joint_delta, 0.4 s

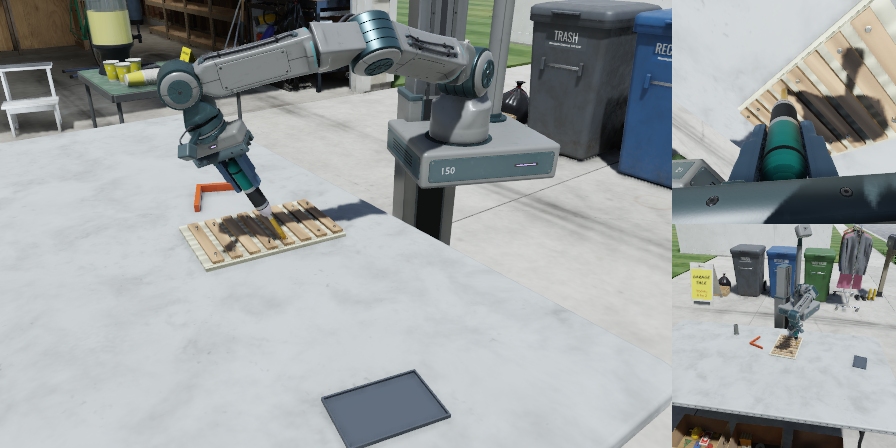R joints 48 71 -54 49 45 105 114, 305 -538 157, -14 45 -89, -38 -85 -37, 30. Torso joints 510. Base. Camera 1304 -560 556, -88 17 -44, 20 98 0

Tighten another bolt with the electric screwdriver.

R441438476623496411469470 B500500500
